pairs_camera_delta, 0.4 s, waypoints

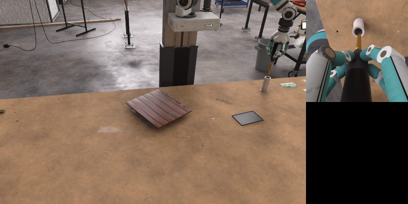R 754 -296 1502, -4 81 59, -79 33 -51, 27, tips 0 -20 146, 21 -7 147, 13 19 147, -13 18 146, -19 -6 146. Base. Camera 864, 0 -83 -56

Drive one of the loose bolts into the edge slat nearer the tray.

position x=+0 y=-2 z=-2 rotation rx=-0.1 ry=+0.1 rz=-0.1 grip=-15 thumb thumb_x=+0 thumb_y=+25 thumb_z=-16 index index_x=-33 index_y=+14 index_z=-25 middle middle_x=-17 middle_y=-31 middle_z=-25 ring ring_x=+21 ring_y=-26 ring_z=-23 little little_x=+30 little_y=+10 little_z=-23
